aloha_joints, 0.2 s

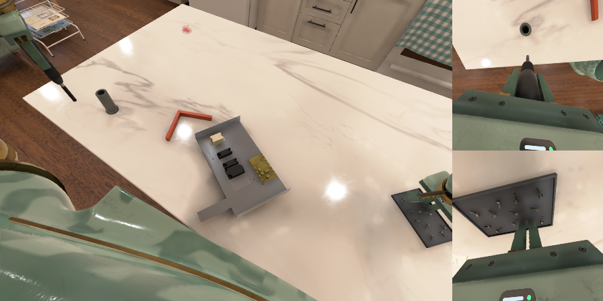R joints 51 42 -60 72 65 -86 102, 560 -390 18, 23 -25 -94, 74 68 0, 8. L joints 57 93 -51 71 128 -110 -11, 332 692 262, -1 0 -100, -41 -91 0, 35. Torso joints 338. Base. Head 28 58. Camera 127 33 599, 47 25 -85, 47 -88 0
[1.000, 1.631, -0.894, 1.231, 2.226, -1.923, -0.188, 0.31, 0.899, 0.726, -1.040, 1.253, 1.133, -1.499, 1.787, 0.07, 0.338, 0.000, 0.000, 0.000, 0.490, 1.011]

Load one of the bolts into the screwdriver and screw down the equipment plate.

[1.001, 1.633, -0.893, 1.235, 2.227, -1.924, -0.186, 0.22, 0.905, 0.730, -1.029, 1.249, 1.170, -1.508, 1.767, 0.08, 0.338, 0.000, 0.000, 0.000, 0.489, 1.011]
